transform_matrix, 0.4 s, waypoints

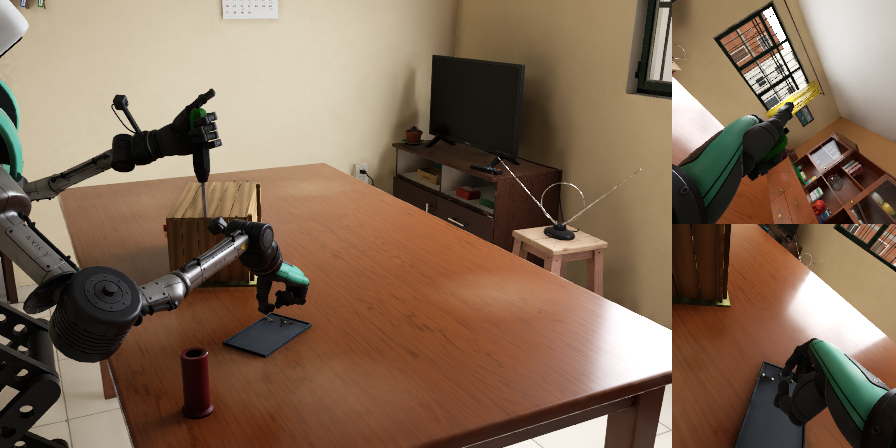R 542 -107 30, -8 16 -98, 90 44 0, 0, tips 17 36 106, 19 58 108, 6 44 74, -10 40 66, -22 39 60. L 488 88 364, 32 -92 22, -92 -36 -16, 0, tips 68 -94 79, 21 -37 82, 6 -28 71, -10 -29 71, -29 -44 76. Base. Camera 156 -1243 582, 39 87 -30, 91 -41 0
right matrix: -0.434 0.897 -0.079 0.542 0.883 0.441 0.158 -0.107 0.176 -0.001 -0.984 0.030; gripper: 0.000; thumb: 0.017 0.036 0.106; index: 0.019 0.058 0.108; middle: 0.006 0.044 0.074; ring: -0.010 0.040 0.066; little: -0.022 0.039 0.060
left matrix: -0.227 -0.921 0.317 0.488 0.153 -0.355 -0.922 0.088 0.962 -0.160 0.221 0.364; gripper: 0.000; thumb: 0.068 -0.094 0.079; index: 0.021 -0.037 0.082; middle: 0.006 -0.028 0.071; ring: -0.010 -0.029 0.071; little: -0.029 -0.044 0.076
base: 0.000 0.000 0.000

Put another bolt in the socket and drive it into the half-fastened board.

right matrix: -0.434 0.897 -0.079 0.542 0.883 0.441 0.157 -0.107 0.176 -0.002 -0.984 0.030; thumb: 0.016 0.035 0.106; little: -0.021 0.039 0.059
left matrix: -0.218 -0.922 0.319 0.489 0.160 -0.356 -0.921 0.089 0.963 -0.150 0.225 0.366; thumb: 0.063 -0.097 0.080; index: 0.021 -0.037 0.080; middle: 0.005 -0.031 0.067; ring: -0.011 -0.030 0.066; little: -0.029 -0.043 0.075
